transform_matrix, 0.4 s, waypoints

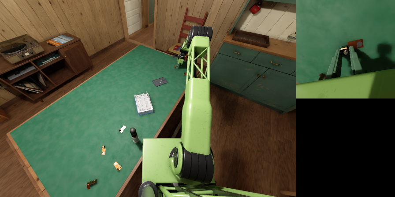R 1062 -157 7, -3 14 -99, 100 -7 -4, 22. Base. Head 0 54. Camera 13 195 815, 59 0 -81, 0 -100 0
matrix: 0.071 0.997 -0.033 1.062 0.987 -0.066 0.143 -0.157 0.141 -0.042 -0.989 0.007; gripper: 0.022
base: 0.000 0.000 0.000
head: -0.001 0.944

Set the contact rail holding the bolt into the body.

matrix: 0.089 0.996 0.001 1.064 0.996 -0.089 0.000 -0.152 0.001 0.001 -1.000 0.008
